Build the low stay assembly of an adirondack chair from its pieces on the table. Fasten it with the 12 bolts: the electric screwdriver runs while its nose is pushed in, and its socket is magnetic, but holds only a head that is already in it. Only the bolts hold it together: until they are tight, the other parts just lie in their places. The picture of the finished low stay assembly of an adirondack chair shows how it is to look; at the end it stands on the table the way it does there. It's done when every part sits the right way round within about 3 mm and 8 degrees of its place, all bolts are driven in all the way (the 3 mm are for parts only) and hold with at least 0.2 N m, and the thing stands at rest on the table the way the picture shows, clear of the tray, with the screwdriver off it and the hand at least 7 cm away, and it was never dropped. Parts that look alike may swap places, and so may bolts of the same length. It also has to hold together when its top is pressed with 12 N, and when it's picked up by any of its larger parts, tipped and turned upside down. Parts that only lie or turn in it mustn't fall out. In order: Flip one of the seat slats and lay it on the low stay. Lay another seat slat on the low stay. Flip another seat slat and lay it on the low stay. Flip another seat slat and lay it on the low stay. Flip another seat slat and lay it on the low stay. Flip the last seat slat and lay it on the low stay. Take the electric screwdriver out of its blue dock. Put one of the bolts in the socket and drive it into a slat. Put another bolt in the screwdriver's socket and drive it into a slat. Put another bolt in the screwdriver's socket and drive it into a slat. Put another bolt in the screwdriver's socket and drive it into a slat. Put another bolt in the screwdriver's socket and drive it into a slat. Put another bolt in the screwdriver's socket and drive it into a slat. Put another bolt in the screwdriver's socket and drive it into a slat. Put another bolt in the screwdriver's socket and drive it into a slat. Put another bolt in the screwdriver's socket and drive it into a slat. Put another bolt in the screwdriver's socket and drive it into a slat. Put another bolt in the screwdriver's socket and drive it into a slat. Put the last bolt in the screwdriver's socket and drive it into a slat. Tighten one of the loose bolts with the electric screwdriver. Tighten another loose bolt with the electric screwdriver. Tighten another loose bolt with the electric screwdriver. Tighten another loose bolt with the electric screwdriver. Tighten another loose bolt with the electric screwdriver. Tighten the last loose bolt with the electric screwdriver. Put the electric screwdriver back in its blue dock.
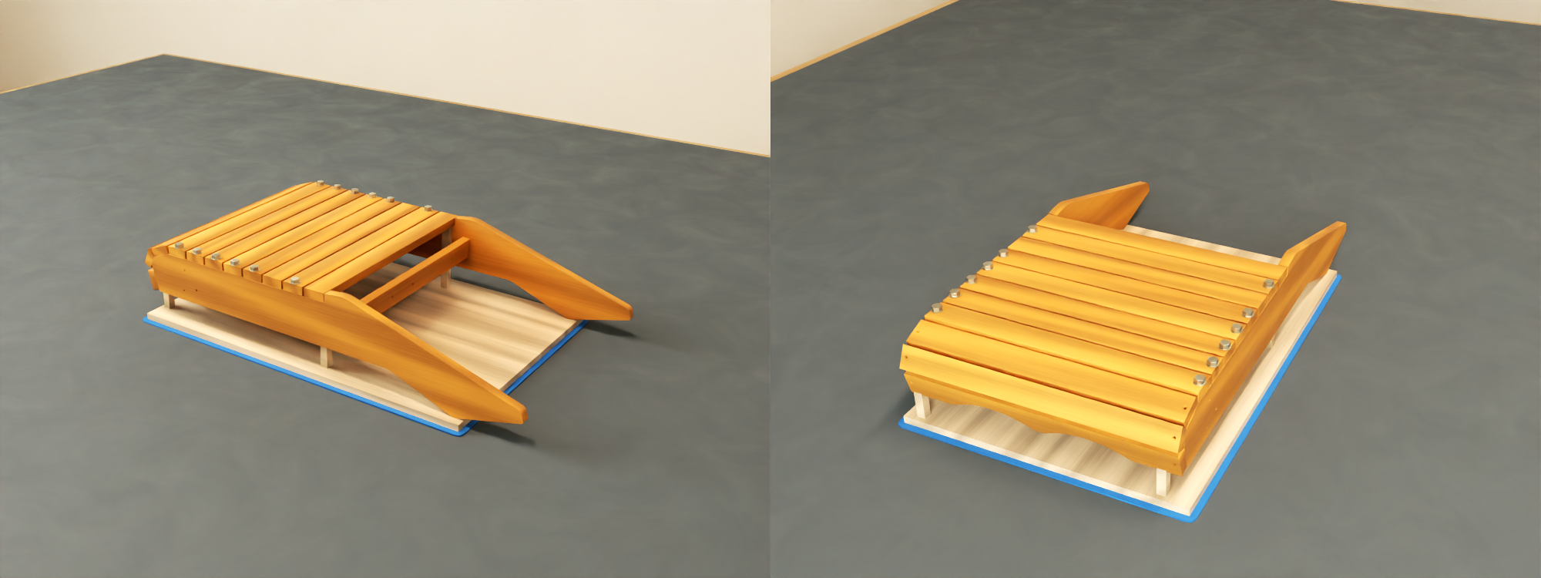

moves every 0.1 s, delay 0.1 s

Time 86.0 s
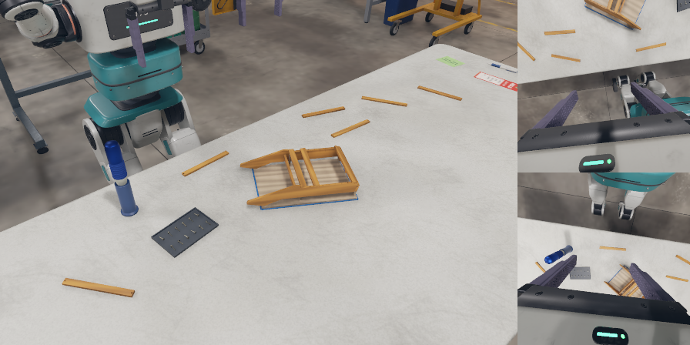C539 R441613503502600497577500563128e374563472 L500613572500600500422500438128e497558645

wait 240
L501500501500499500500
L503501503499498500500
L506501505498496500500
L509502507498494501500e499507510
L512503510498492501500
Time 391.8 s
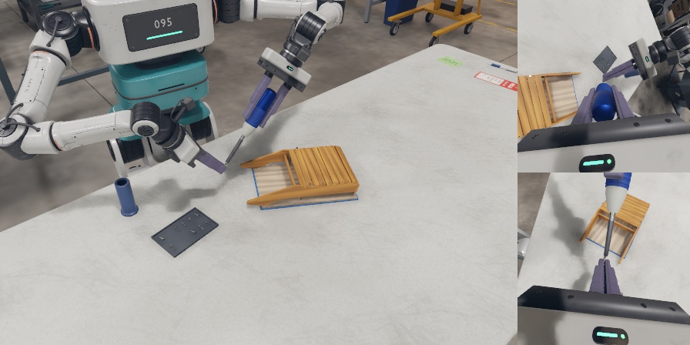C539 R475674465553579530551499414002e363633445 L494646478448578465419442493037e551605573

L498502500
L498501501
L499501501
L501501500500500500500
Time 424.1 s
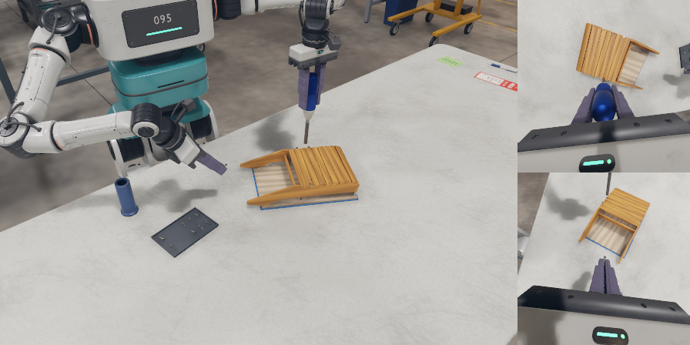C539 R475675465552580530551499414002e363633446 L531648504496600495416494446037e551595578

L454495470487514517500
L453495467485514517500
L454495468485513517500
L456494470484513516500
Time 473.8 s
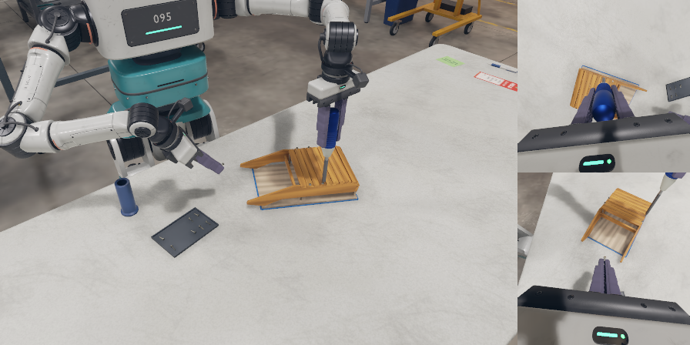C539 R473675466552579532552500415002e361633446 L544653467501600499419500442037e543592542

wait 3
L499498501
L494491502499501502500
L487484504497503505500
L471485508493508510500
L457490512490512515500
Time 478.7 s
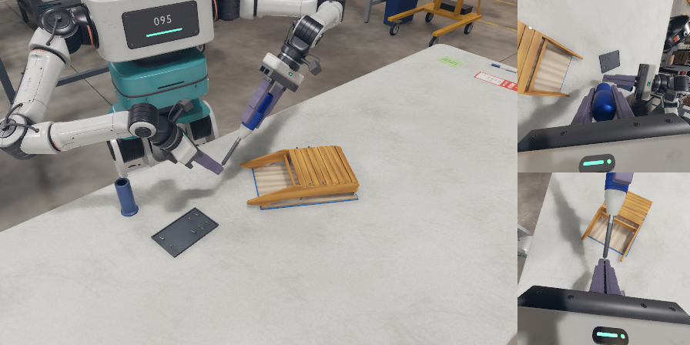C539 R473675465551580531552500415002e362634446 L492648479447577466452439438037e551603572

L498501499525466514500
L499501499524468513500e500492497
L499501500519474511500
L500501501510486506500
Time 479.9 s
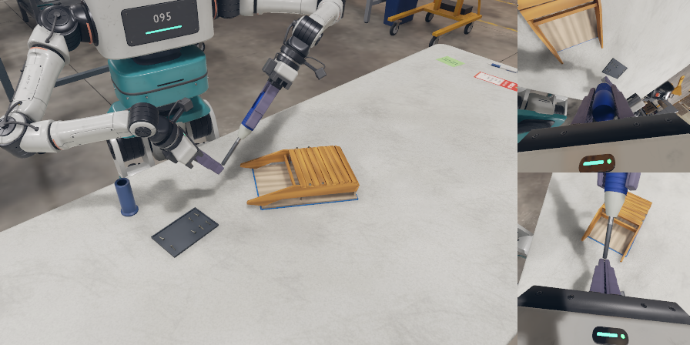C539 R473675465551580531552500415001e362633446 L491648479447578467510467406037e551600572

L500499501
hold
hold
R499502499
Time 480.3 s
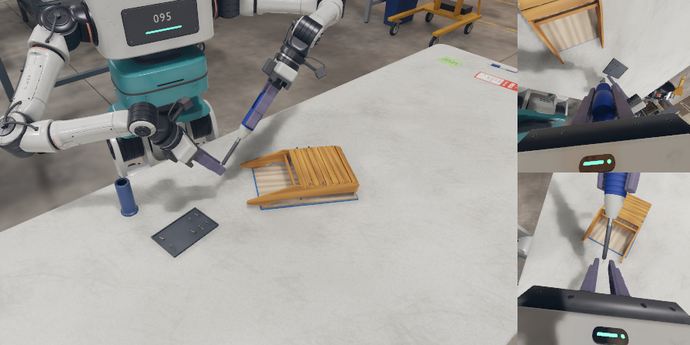C539 R473674466552579531552499415022e361633447 L491648480447578467510468406037e551600572

hold
hold
R500500500
hold
hold
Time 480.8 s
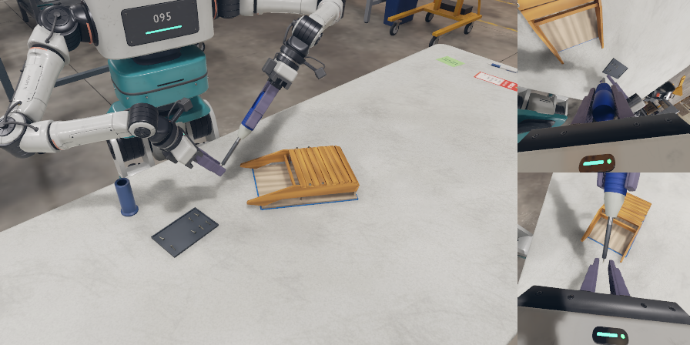C539 R473675466552579531552500415022e361633447 L491648479447578467510467406037e551600572

hold
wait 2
R497499498501501501500 L502496501
R490498493501502502500 L508489504500501499500
R485500487501506506497 L517486509499504495500
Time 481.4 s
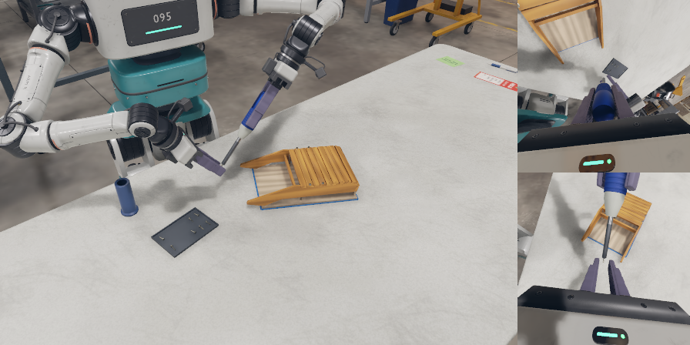C539 R472674465552580532551501414022e360632446 L492647480447578467510467406037e551599573

R486507485504513513500 L527491516498511488500
R488514483505519519505 L534497520497516483500
R489516481504522521500 L538499520497519481500
R488516479503523520490 L539500520499522480500
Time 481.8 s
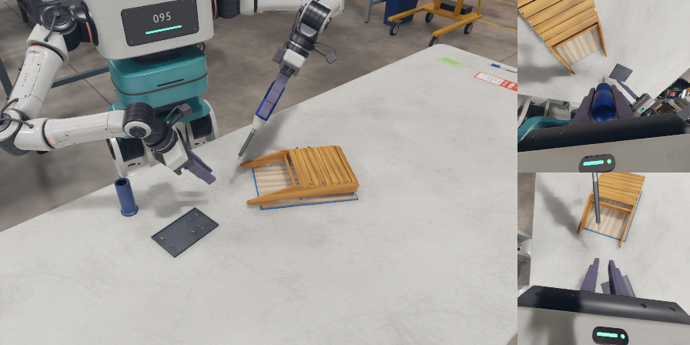C539 R466677459542586527534513407022e361630445 L502644486456585472491465407037e552597576

R487516477502524519500 L541502521500523480500
R488516477500524519500 L541503521501523481500e500492504
R489516479499525519500 L540501521502523481500
R490515479498525517500 L538500521503523482500
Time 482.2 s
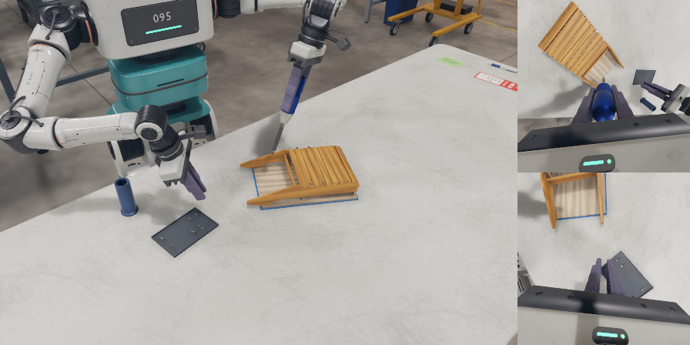C539 R460685449523596518494520402012e368627443 L521645495475595484451473417037e552594577

R489515479496525516500 L536500521505523484500
R490513481495523514503 L533501518505521487500
R492511485496519511500 L526502514505516490500
R493509488496515509500 L518504510504510493500
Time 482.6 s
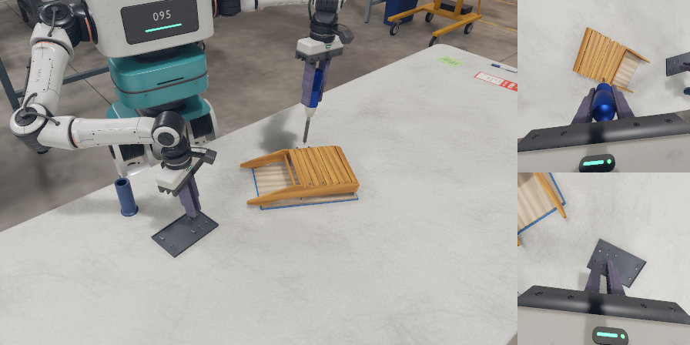C539 R455692439502600508451508413012e378625443 L539645504496600496420494441037e551593579

R495506491497510506500 L508505505502505496500
R496504494498506503503 L503505503500502498500
R498501498499502501495 L501502501
hold
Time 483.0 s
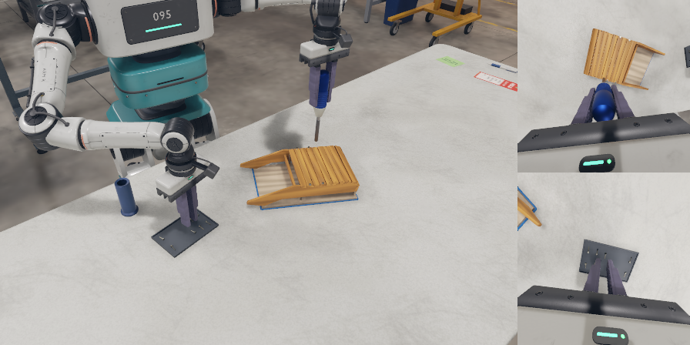C539 R453694436495600504439500421015e381625444 L542647507501600498415500447037e551593580

R500500500
L499499500
hold
hold
hold
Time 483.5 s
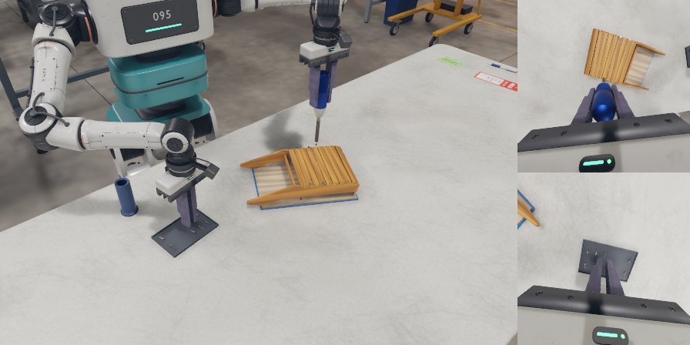C539 R453694436495600504440500420010e381625444 L542648507501600498415500447037e551593580

R500500500
hold
hold
hold
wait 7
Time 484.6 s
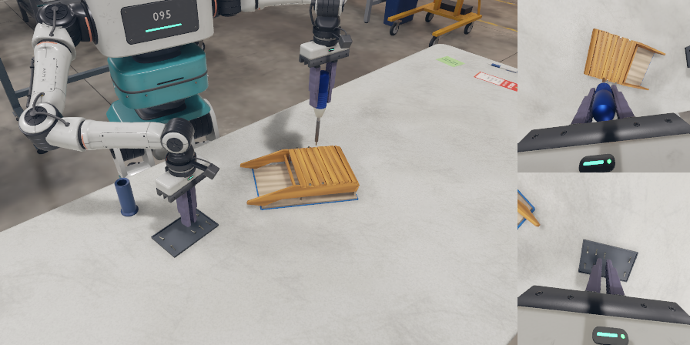C539 R453694436495600504440500420010e381625444 L542648507501600498415500447037e551593580

hold
hold
hold
hold
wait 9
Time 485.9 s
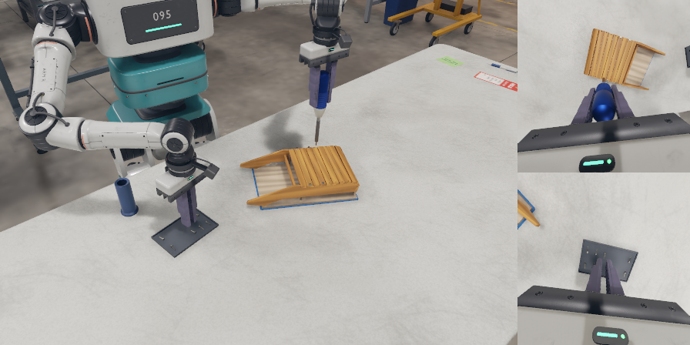C539 R453694436495600504440500420010e381625444 L542648507501600498415500447037e551593580

hold
hold
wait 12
R500504500 L500500501
R500511500500499500500 L499502502
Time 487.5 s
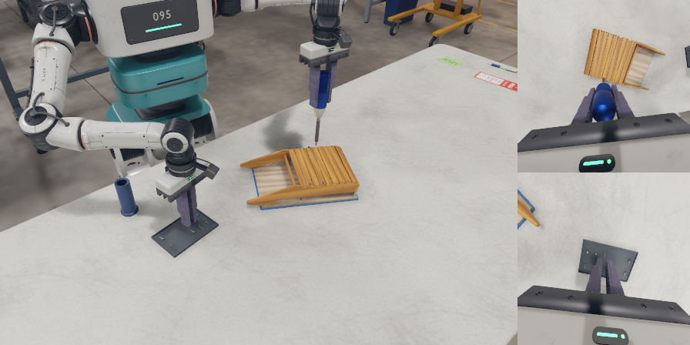C539 R453694436495600504440500420010e381626444 L542648507501600498415500447037e551593580

R500514500 L499504504
R500511499500499500500 L498505505
R500508499 L498505504
R500508500 L499503502
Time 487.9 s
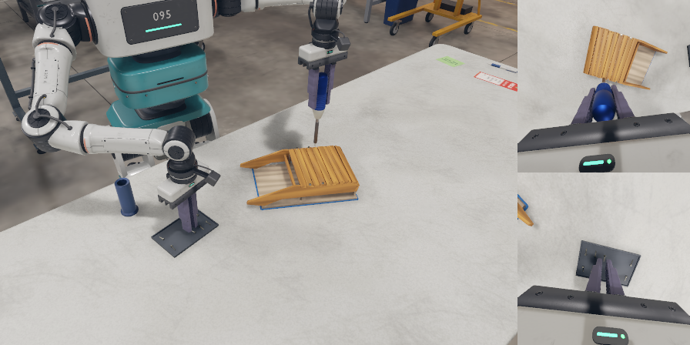C539 R453699436495600504441500419010e381627444 L541650508501600498415500447037e551594581

R500507500 L500502501
R500505500 L500501500
R500503500 L499501500
R500502501
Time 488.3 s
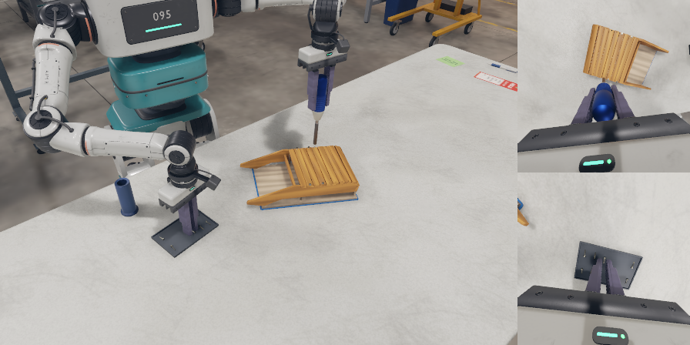C539 R453702436495600504441500419010e381628445 L541651509501600498416500447037e551594582

L500499500
R501502501
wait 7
R500502500500500500490
L500500500
L500501500
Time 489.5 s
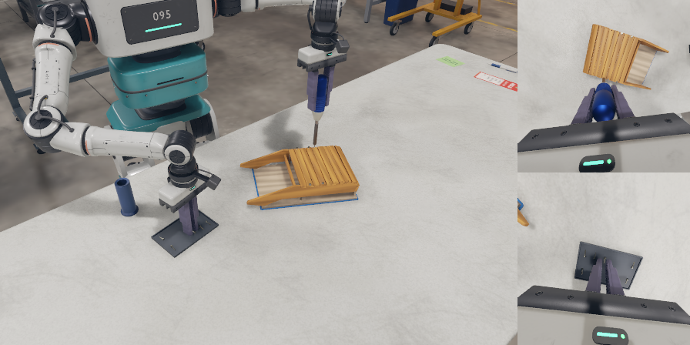C539 R453702436495600504441500419010e381628445 L541652509501600498416500447037e551594582

L500502500
L500502499
L500502499
L500501500
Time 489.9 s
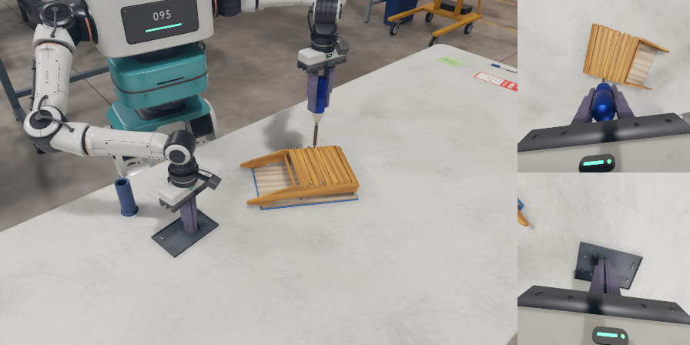C539 R453702436495600504441500419002e381628445 L541653509501600498416500447037e551595582

L500500500
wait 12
L500500500
hold
hold
hold
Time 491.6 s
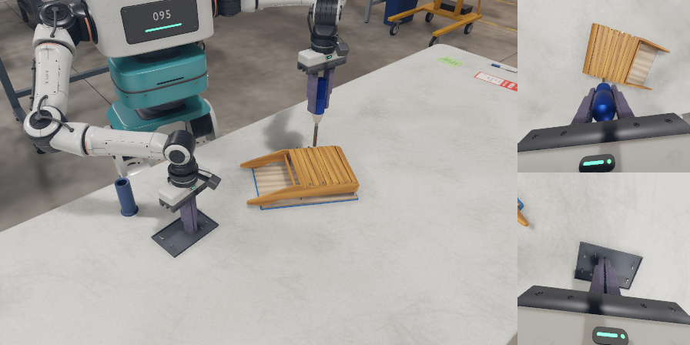C539 R453702436495600504441500419002e381628445 L541653509501600498415500447037e551595582

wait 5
R500501500 L500501500
R500493501500498500500 L500502500
R502484503501496498500 L500504500
R507479509503489493500 L500505500
R511481517505481489500 L500505500
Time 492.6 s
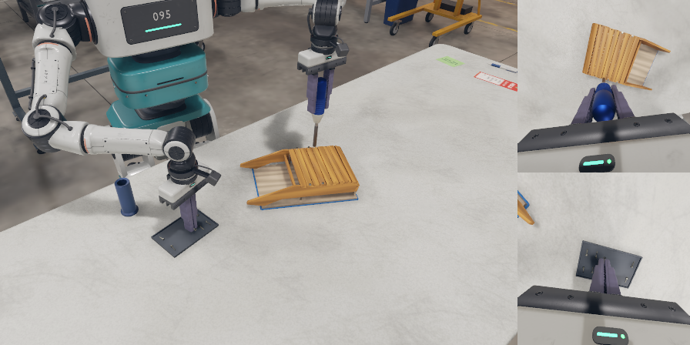C539 R454697437498600505445503417002e379627444 L541654509501600498416500447037e551595582

R514482521505476486500
R514483524505474484500
R514484525504474483500
R515484524502475482500
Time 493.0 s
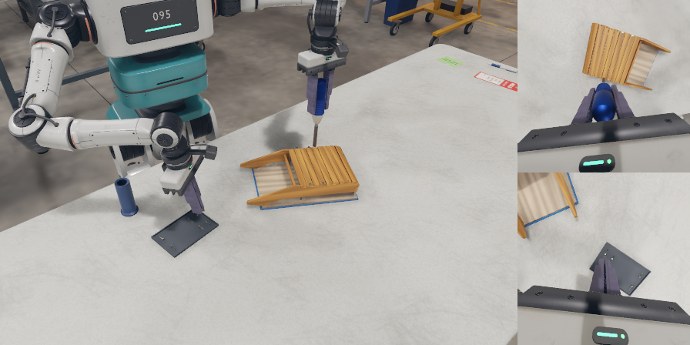C539 R460689446516598514481517403002e372627444 L541654509501600498416500447037e551595582

R516482523500476481500
R515482523499476481500
R514481523498477481500
R513482521497479481500
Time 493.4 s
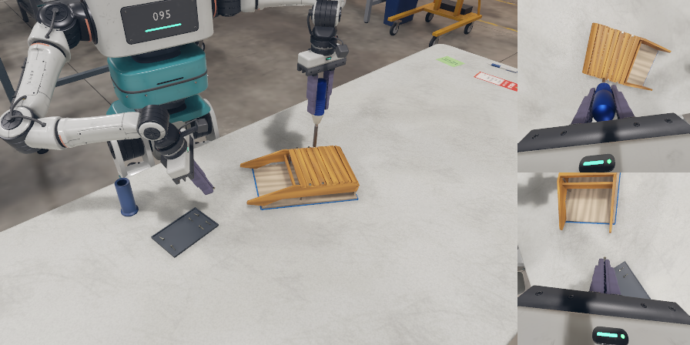C539 R467682457536590523523516404002e365629445 L541654509501600498416500447037e551595582

R512484517497482483500
R510488514497486486500
R508492510498491490500
R504495507499494494500
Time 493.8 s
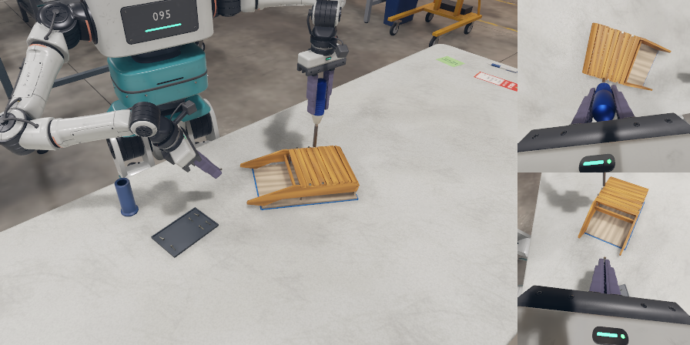C539 R472676463549582530547504412002e362631446 L541654509501600498416500447037e551595582

R501497504499497497500
hold
L500502500
L500500500
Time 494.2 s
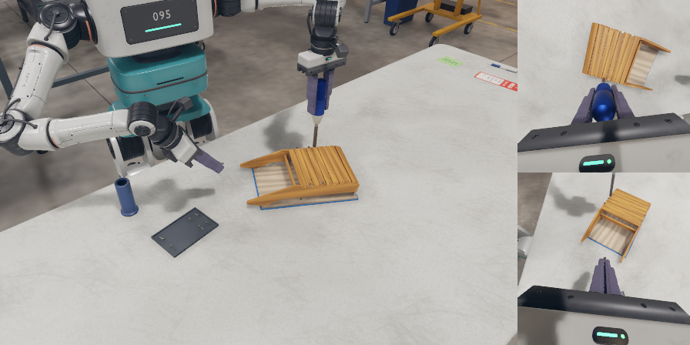C539 R473674466552579531551500414002e361631446 L541654509501600498416500447037e551595582

hold
L500500500
hold
L500500499
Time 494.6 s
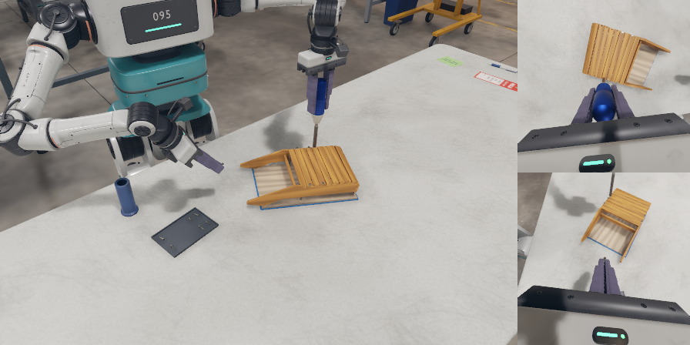C539 R473674465552580531551500414002e361631446 L541654509501600498415500447037e551595582

hold
hold
L500500500
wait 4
L500498500500498500500
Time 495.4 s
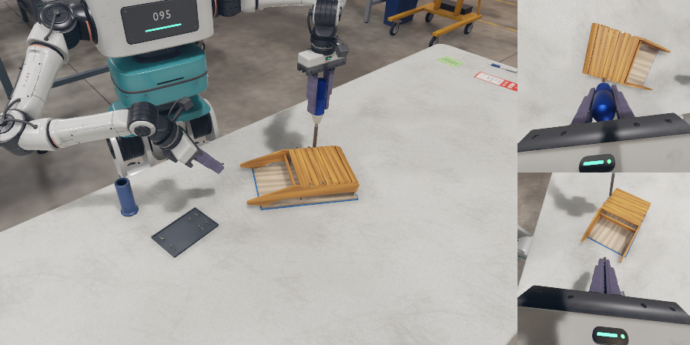C539 R473674465552580531551500414002e361631446 L541654509501600499415500447037e551595582

L500496500500495500500
L500494500500495500500
R500500500 L500493500
L500495500
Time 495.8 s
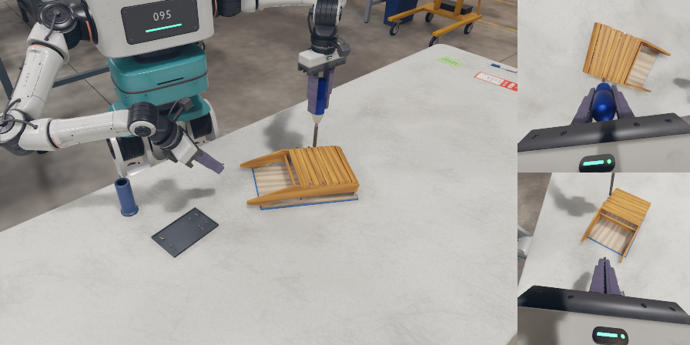C539 R473674465552580531551500414002e361631446 L541653509501600499419500442037e551595582

L501496500
hold
hold
hold
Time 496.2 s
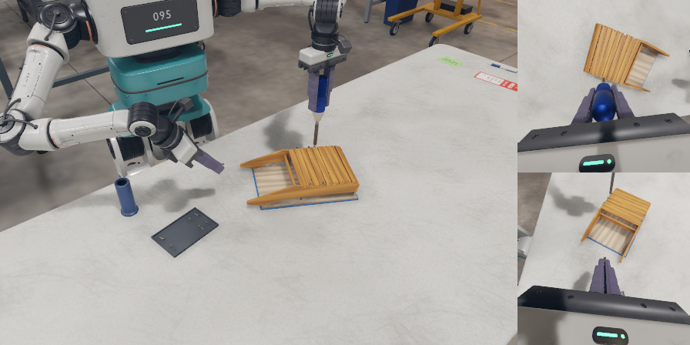C539 R473674465552580531551500414002e361631446 L542652509501600499419500442037e551595582

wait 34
L498496499
L495488497499501502500
L488484491497503505500
L474489483494507509500
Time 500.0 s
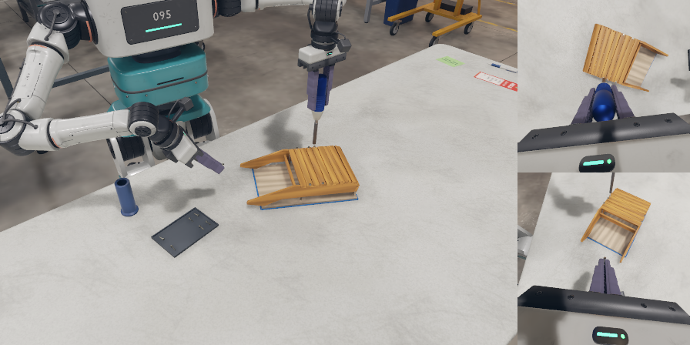C539 R473674465552580531551500414002e361631446 L540649508499600497418498443037e551594581

L462496476491510513500
L458498472489511515500
L459497472488511515500e500504493
L459495471487511514500
